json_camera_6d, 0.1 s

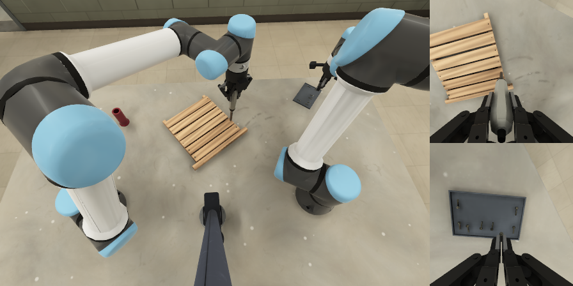R 528 -284 1019, 0 44 90, 52 -77 38, 2. L 74 -190 798, 0 45 89, 91 -38 19, 27. Camera 844, 0 -45 -89
{"right": {"position": [0.528, -0.284, 1.019], "rotation": [-0.854, -0.467, 0.232, 0.521, -0.766, 0.376], "gripper": 0.002}, "left": {"position": [0.074, -0.190, 0.798], "rotation": [-0.425, -0.809, 0.406, 0.905, -0.381, 0.189], "gripper": 0.027}}

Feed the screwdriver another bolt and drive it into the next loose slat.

{"right": {"position": [0.527, -0.281, 0.993], "rotation": [-0.882, -0.417, 0.218, 0.471, -0.792, 0.389], "gripper": 0.000}, "left": {"position": [0.074, -0.190, 0.799], "rotation": [-0.425, -0.809, 0.405, 0.905, -0.382, 0.187], "gripper": 0.017}}
